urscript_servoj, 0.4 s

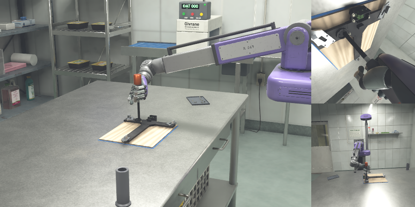R joints 6 74 232 65 -93 147, 750 143 136, 51 84 -17, -81 41 -42, 0, tips 36 65 101, 19 32 73, 5 29 74, -8 25 70, -21 27 69. Torso joints 684. Base. Camera -70 1789 652, 37 -89 -28, -92 -38 -1
servoj([0.0965, 1.2958, 0.232, 1.1346, -1.6186, 2.5608])
rq_move(255)
set_thumb([0.036, 0.065, 0.101])
set_index([0.019, 0.032, 0.073])
set_middle([0.005, 0.029, 0.074])
set_ring([-0.008, 0.025, 0.070])
set_little([-0.021, 0.027, 0.069])
set_torso([0.684])
set_base([0.000, 0.000, 0.0000])

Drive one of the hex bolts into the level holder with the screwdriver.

servoj([0.0981, 1.2900, 0.233, 1.1412, -1.6180, 2.5505])
set_thumb([0.035, 0.067, 0.100])
set_index([0.020, 0.031, 0.068])
set_middle([0.006, 0.029, 0.072])
set_ring([-0.008, 0.028, 0.054])
set_little([-0.018, 0.028, 0.049])
set_base([0.000, 0.000, -0.0002])
